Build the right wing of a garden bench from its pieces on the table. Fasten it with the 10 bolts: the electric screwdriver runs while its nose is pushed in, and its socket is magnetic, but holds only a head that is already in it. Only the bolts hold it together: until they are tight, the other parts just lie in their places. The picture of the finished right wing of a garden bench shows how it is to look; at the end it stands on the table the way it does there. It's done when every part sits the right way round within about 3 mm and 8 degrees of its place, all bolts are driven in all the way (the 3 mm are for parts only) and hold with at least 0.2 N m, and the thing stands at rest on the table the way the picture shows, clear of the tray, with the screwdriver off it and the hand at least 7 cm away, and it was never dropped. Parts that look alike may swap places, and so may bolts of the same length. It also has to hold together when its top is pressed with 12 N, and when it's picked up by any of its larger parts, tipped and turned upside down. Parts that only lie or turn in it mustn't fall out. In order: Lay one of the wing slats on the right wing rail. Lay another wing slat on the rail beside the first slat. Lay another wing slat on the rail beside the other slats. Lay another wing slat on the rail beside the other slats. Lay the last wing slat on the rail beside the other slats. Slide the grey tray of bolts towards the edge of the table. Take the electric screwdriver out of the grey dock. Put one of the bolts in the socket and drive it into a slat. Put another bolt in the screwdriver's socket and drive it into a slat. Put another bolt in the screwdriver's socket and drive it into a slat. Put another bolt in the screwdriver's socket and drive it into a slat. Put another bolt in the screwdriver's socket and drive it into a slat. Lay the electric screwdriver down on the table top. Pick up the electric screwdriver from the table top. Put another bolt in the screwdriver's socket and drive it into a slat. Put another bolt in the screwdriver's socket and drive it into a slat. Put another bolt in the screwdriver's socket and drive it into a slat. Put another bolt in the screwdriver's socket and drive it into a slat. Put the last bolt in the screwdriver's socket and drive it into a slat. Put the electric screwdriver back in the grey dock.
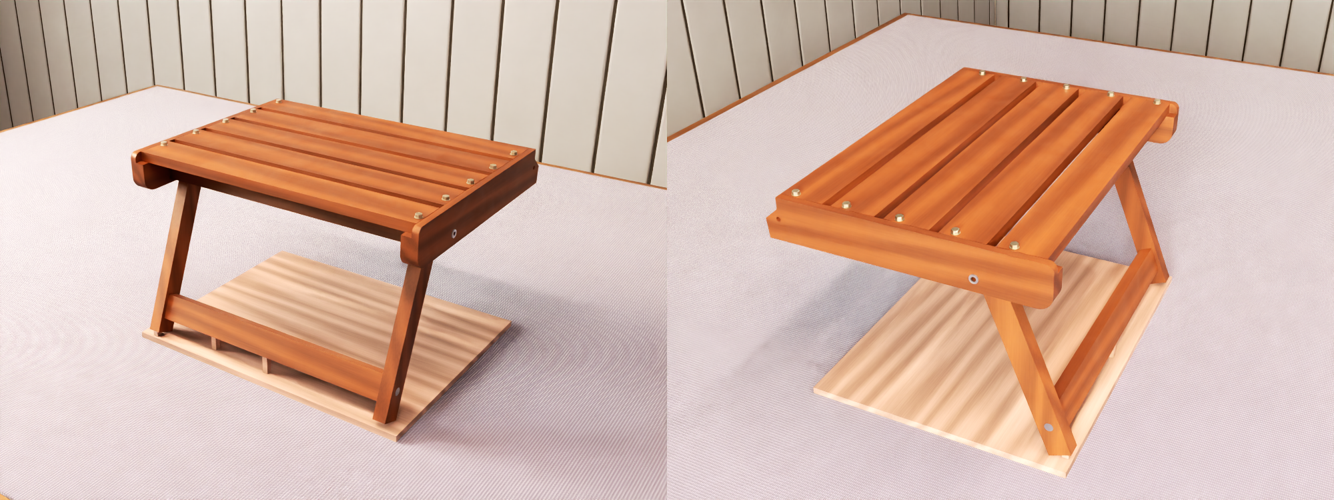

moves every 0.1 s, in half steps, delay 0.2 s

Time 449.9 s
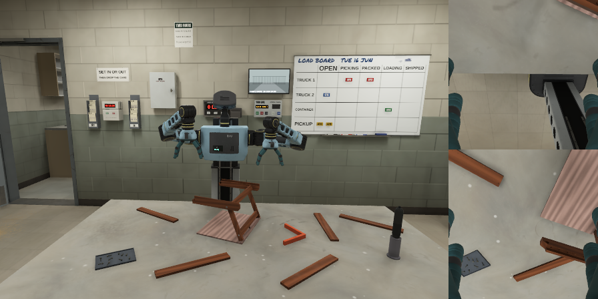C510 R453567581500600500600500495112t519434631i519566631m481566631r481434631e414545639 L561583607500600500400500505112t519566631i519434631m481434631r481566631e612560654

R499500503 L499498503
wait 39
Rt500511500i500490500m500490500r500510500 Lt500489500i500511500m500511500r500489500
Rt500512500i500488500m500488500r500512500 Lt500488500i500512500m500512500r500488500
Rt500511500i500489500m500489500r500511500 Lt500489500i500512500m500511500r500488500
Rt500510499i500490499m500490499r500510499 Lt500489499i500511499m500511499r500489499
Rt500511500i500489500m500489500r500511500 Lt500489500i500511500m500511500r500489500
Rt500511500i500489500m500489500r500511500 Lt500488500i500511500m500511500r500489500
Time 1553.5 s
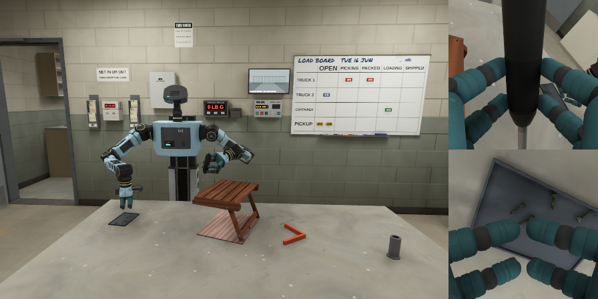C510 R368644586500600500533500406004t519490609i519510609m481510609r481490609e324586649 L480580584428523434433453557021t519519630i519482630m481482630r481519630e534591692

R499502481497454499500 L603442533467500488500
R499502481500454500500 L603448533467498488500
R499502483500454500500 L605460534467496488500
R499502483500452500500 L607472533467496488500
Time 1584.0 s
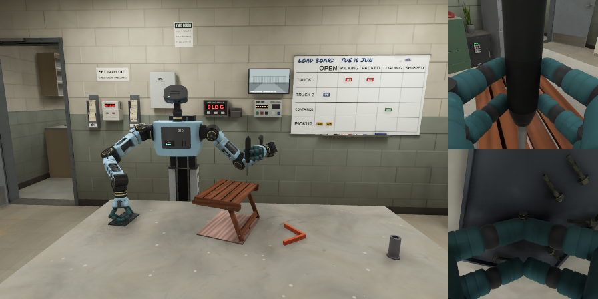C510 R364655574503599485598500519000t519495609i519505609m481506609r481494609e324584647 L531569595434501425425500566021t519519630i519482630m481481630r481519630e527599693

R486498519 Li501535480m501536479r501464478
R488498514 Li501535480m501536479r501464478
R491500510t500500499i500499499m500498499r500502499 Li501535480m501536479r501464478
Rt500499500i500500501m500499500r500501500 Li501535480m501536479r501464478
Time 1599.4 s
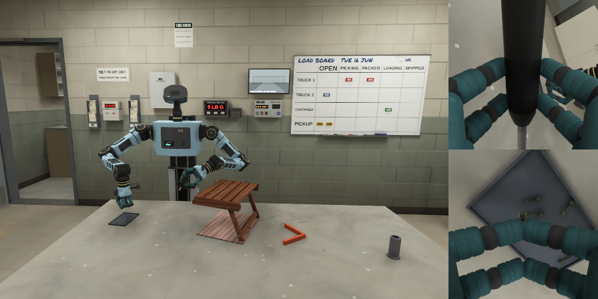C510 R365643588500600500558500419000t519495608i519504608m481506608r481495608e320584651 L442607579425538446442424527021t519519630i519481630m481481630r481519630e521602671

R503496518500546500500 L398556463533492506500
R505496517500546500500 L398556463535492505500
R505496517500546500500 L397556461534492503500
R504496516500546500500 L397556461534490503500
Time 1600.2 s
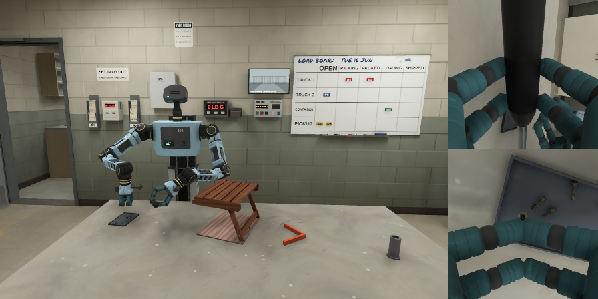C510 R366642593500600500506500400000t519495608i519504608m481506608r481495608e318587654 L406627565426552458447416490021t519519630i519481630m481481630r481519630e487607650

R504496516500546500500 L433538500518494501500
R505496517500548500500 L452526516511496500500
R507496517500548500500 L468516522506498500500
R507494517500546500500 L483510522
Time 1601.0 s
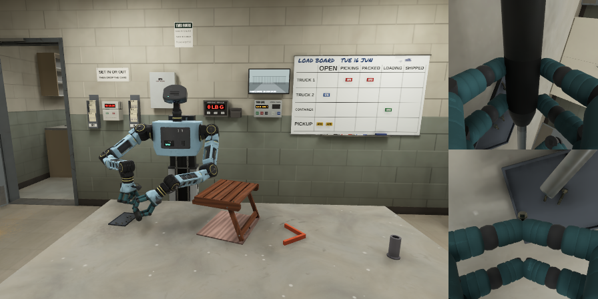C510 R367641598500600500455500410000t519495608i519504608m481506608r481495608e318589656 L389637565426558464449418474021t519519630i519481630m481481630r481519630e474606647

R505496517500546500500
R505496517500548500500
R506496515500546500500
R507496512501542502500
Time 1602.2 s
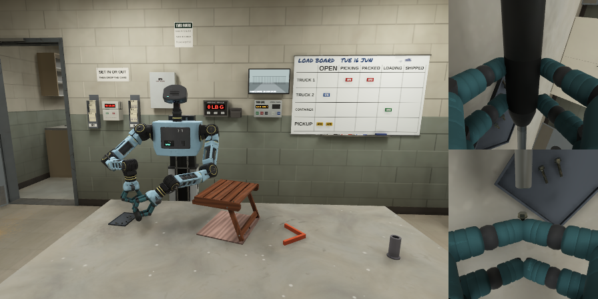C510 R370640600500600501411500455000t519495608i519504608m481506608r481495608e320593658 L389638565427558464449418474021t519519630i519481630m481481630r481519630e474606648

R501498502
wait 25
Rm500493495r500507495
R503498501t500504497i500493494m500491494r500509494
R504498498i500492494
R504498494
R505498491m500491493r500509493
R507500491i500494495m500493494r500507494
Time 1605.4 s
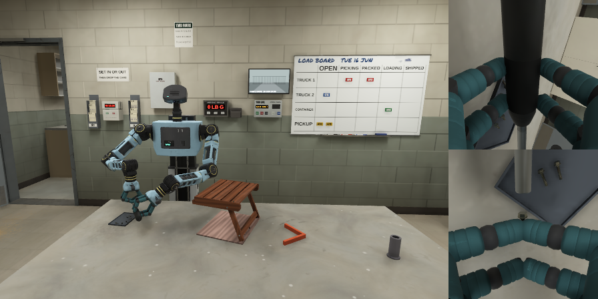C510 R370640600500600501411500454000t519495608i519504608m481505609r481495609e321593657 L389638565427558464449418474021t519519630i519481630m481481630r481519630e474606648

R507500491t500502499i500497497m500496497r500504497e505494487
R505498491i500497498
R505498491
R504498494
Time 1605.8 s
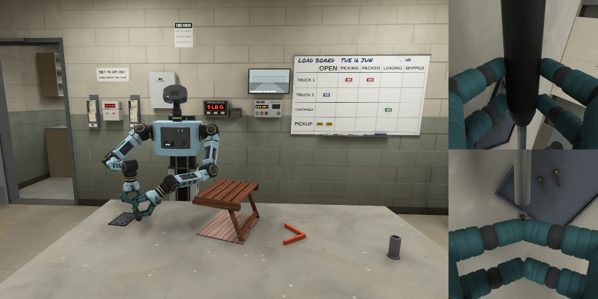C510 R371640598500600501411500454000t519495608i519504608m481506609r481494609e322592656 L389638565427558464449418474021t519519630i519481630m481481630r481519630e474606648

R505498496
R505498496
R505498496
R505498496
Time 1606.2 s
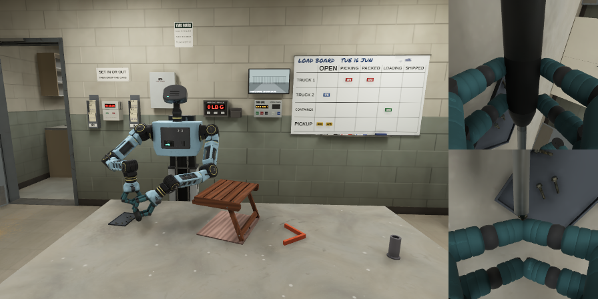C510 R372640596500600501411500454000t519495608i519504608m481506609r481494609e323592655 L389638565427558464449418474021t519519630i519481630m481481630r481519630e474606648

R505498496
R505498496
R504498494
R504498494
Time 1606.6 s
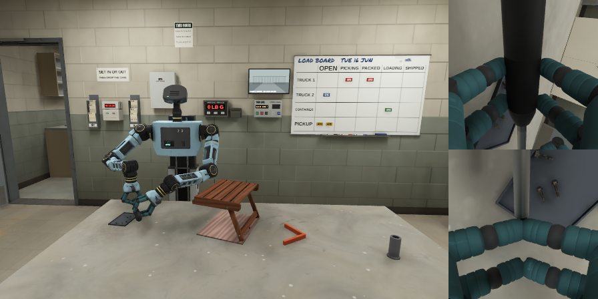C510 R372640596500600501411500454000t519495609i519504609m481506609r481494609e323592654 L389638565427558464449418474021t519519630i519482630m481481630r481519630e474606648

R506498493
hold
R505498496 Li500535479
hold
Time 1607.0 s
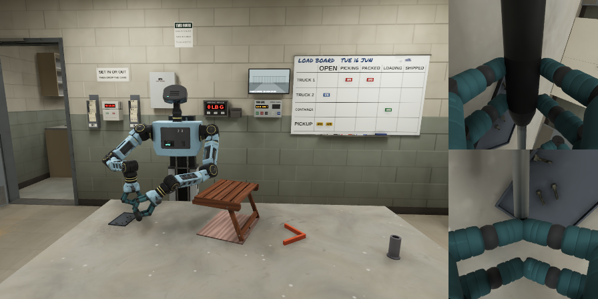C510 R373640595500600501411500454000t519495609i519504609m481506609r481494609e324592654 L389638565427558464449418474021t519519630i519482630m481481630r481519630e474606648

hold
hold
R504498498500502500500m500495497r500505497
Rt500503498i500496497
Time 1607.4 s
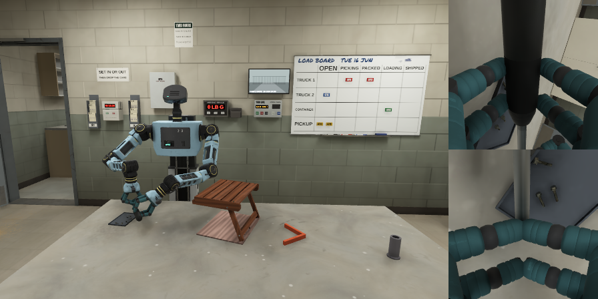C510 R373640594500600500411500454000t519495609i519504609m481506609r481494609e324592653 L389638565427558464449418474021t519519630i519482630m481481630r481519630e474606648

Ri500495496m500494496r500506496
Rt500504497m500493495r500507495
Ri500494495
Ri500493495m500492495r500508495
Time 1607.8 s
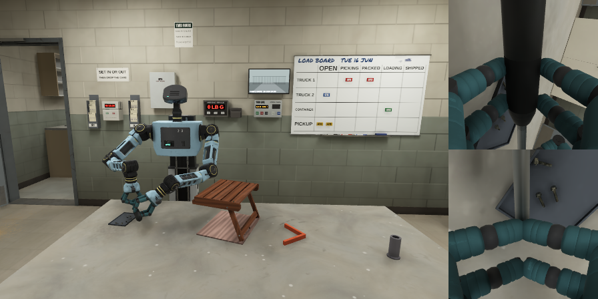C510 R373640594500600501411500455000t519495609i519505609m481506609r481494609e324592653 L389638565427558464449418474021t519519630i519482630m481481630r481519630e474606648

Rt500505497m500492494r500508494
Rt500505496i500493494
Ri500492494m500491493r500509493
hold
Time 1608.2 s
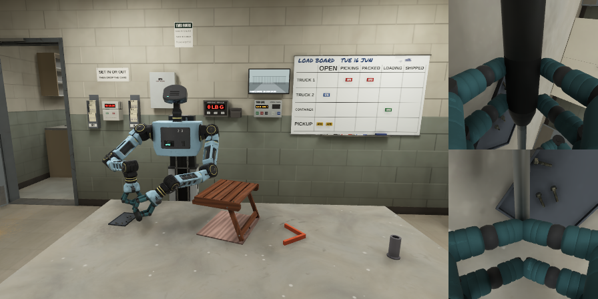C510 R373640594500600500411500455000t519495609i519504609m481506609r481495609e324592653 L389638565427558464449418474021t519519630i519482630m481481630r481519630e474606648

hold
hold
hold
Ri500493495m500492494r500508494
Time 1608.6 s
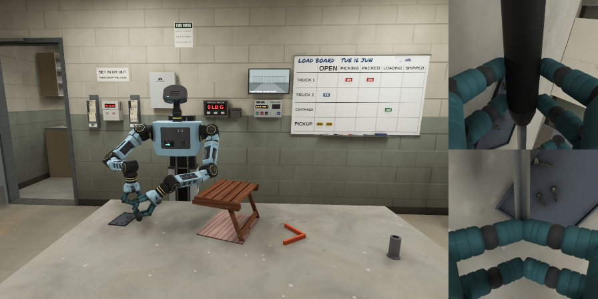C510 R373640594500600500411500455000t519495609i519504609m481505609r481495609e324592653 L389638565427558464449418474021t519519630i519482630m481481630r481519630e474606648

Ri500493494
hold
Ri500493495
hold
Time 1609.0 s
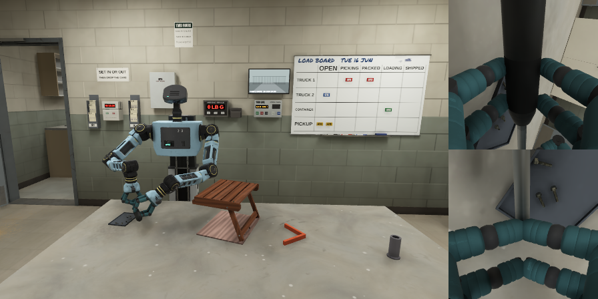C510 R373640594500600500411500455000t519495609i519504608m481505609r481495609e324592653 L389638565427558464449418474021t519519630i519482630m481481630r481519630e474606648

hold
Rt500504497i500494496m500493495r500507495
Ri500495496
Rt500503497r500506495
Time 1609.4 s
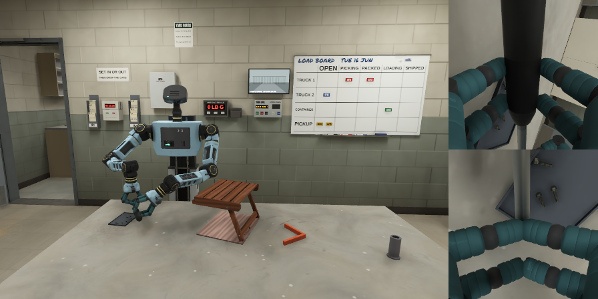C510 R373640594500600500411500455000t519495609i519504609m481505609r481495609e324592653 L389638565427558464449418474021t519519630i519482630m481481630r481519630e474606648

hold
Rt500504497r500507495
R503500501t500503498i500495497m500494496r500506496
R501498502t500501499i500498499m500498499r500502499 L500498506
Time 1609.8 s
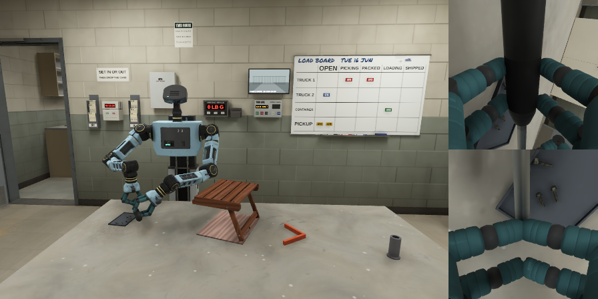C510 R373640594500600500411500455000t519495608i519504608m481505609r481494609e324592653 L389638565427558464449418474021t519519630i519482630m481481630r481519630e474606648

R499498503t500499500i500501500m500501500r500499500
R500498504t500497500i500503500m500503500r500497500
R499498507t500499500i500501500m500500499r500500499 L500496504
R496498512t500498500i500503500m500502499r500498499 L503496501
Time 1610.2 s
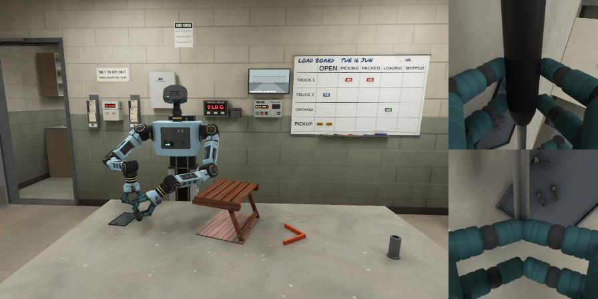C510 R373640595500600500411500455000t519494609i519504608m481507610r481493610e324592654 L389638565427558464449418474021t519519630i519482630m481481630r481519630e474606648

R494498518t500495500i500506500m500504499r500496499 L507494495
R488498524500498500500m500504500r500496500 L513488484
R484498530500496500500t500498500i500503500m500502500r500498500 L520480476498500501500
R484500530500492500500 L532464467493502499500
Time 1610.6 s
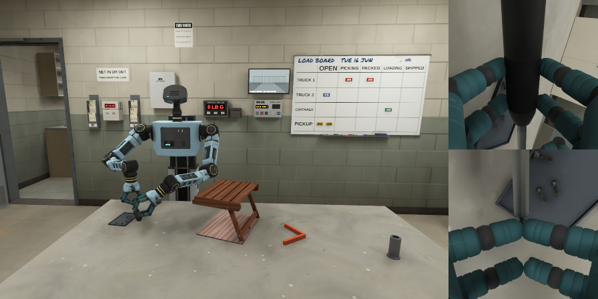C510 R372640596500600500411500455002t519491609i519509608m481509609r481491609e322592655 L389637564426558464449418474021t519519630i519482630m481481630r481519630e474605647

R486502523500484500500t500500501i500500501 L544448464487502499500e528482478
R490504508500474500500t500501500i500498499m500497499r500503499 L556432468479504496500
R495506493500466500500i500499500m500499500r500501500 L563420474472506494500
R500508480500458500500t500501500 L570410480465508495500
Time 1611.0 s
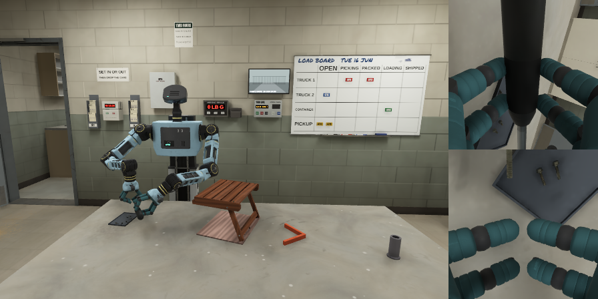C510 R369640601500600500414500449005t519489609i519511609m481511609r481489609e318592659 L395631559427556462448417478021t519519630i519482630m481481630r481519630e478603644

R502508473500454500500i500500501 L574404484461508495500
R503508471500452500500 L576402485461508495500
R503508471500454500500 L577402487461508495500
R502506469498454501500 L577402487460508493500
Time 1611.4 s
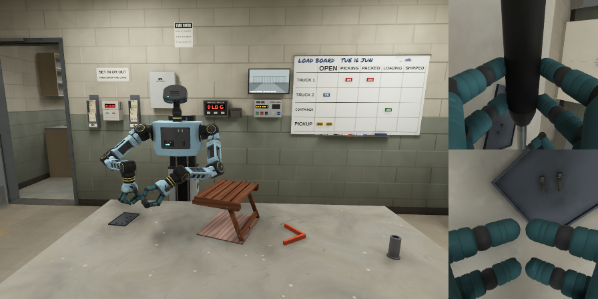C510 R369642597500600500429501430003t519490609i519510609m481509609r481491609e320591656 L407616554427551454444417497021t519519630i519482630m481481630r481519630e488602644

R503506471498454501500 L576402490460508493500
R502506469498452501500 L578400489459508491500e558476498
R503508471500452500500 L578400489459506491500
R502508469500452500500 L577400487459504489500
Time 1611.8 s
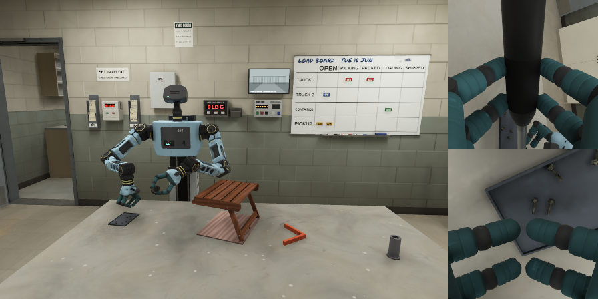C510 R369644591500600500451500413003t519490609i519510609m481510609r481491609e323589652 L420600552427543447441421518021t519519630i519482630m481481630r481519630e498599644

R502508469498452501500 L577402487460504488500t500479491
R502508469497452499500 L574402486460504488500
R502508469498454501500 L576406485460502488500
R501512471498458501500 L580416484460502488500
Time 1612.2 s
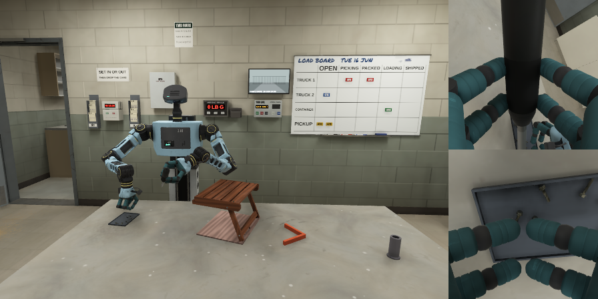C510 R370645586500600501478501403003t519490609i519510609m481510609r481490609e326588648 L433583549428534440437432538021t518519630i519482630m481481630r481519630e507595644

R501520476498464501500 L588430483460500488500
R499526483500472500500 L598450481462500486500
R500530489499480498500 L609468481462498486500
R500528496 L614484478462498486500
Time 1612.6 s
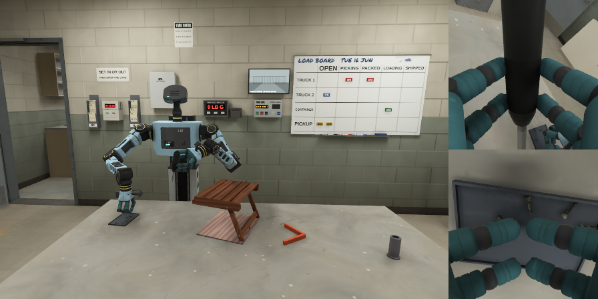C510 R370648581500600500502500400003t519490609i519510609m481510609r481490609e329587646 L447569546429525434433448552021t518519630i519482630m481481630r481519630e513591646

R500522500 L618494477462496486500
R499512503498498501500 L617498475461496484500
R499506503 L617502475463494483500
L618500477463494483500
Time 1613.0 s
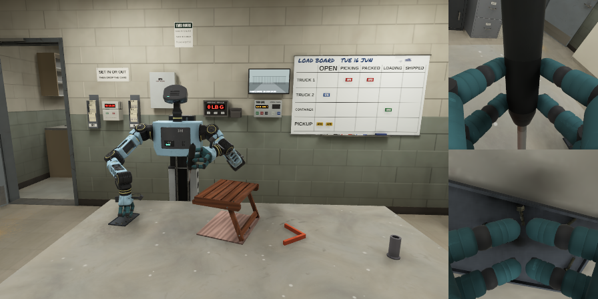C510 R370653580500600500509500400003t519490609i519510609m481510609r481490609e331588645 L467566542432515428428467561021t518519630i519482630m481481630r481519630e518591650

L614502478464492482500
L603506481467492483500
L586514483472494486500
L561522490481496491500
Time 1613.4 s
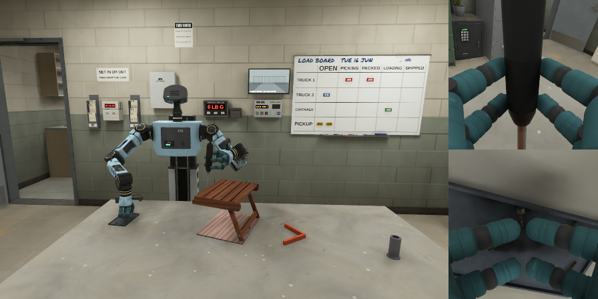C510 R370654580500600500509500400003t519490609i519510609m481510609r481490609e331588645 L487567537435506424424488564021t518519630i519482630m481481630r481519630e518592651

L536528494489496494500
L516526498
L506518500
L501510502
